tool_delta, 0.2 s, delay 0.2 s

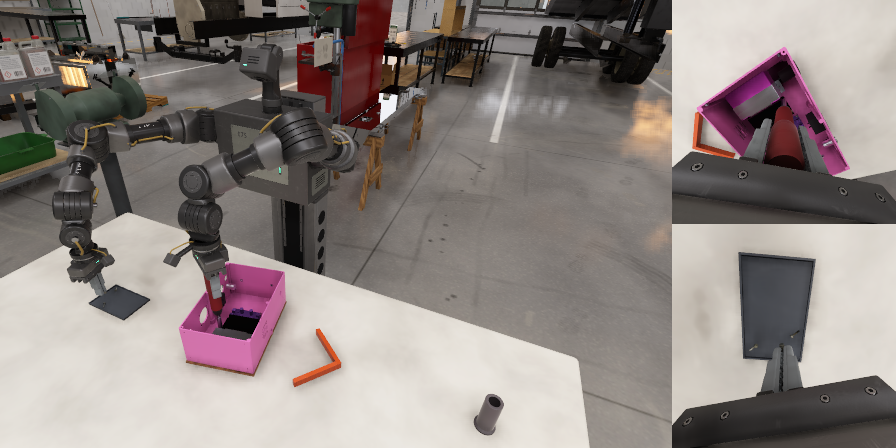R -676 793 856, 3 100 -1, -12 -1 -99, 2. L -282 649 720, 1 100 -1, -56 2 83, 35. Base. Camera 838, 2 53 85, 100 -4 0

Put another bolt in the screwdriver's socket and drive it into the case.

R563494477489537509498 L500500502500500500487 B500500500
